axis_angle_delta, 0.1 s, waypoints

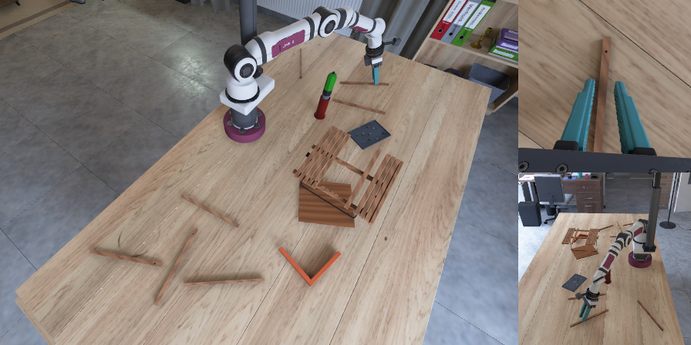R 339 560 30, 36 22 -91, 53 -85 1, 24. Camera 410 -489 725, -28 41 -87, 82 57 0

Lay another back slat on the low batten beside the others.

position: 0.0 0.1 -1.1; rotation: 0.85 -0.31 0.42 0.2
